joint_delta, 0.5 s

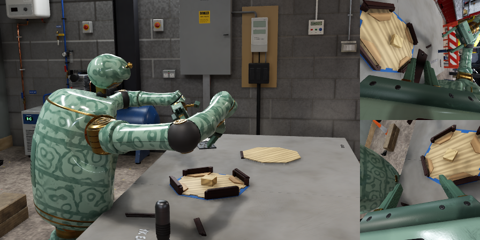R joints 117 57 -89 107 163 -90 -7, 463 -148 995, -24 65 -72, 95 -2 -33, 90. L joints 110 61 -92 108 158 -60 15, 513 130 979, 0 -87 -49, -51 -42 75, 21. Torso joints 185. Base. Camera -21 -1606 1373, 27 94 -19, 96 -28 -2

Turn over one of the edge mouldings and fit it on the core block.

R133522802617466853494492 L250422783598409688417496 T495 B500500500
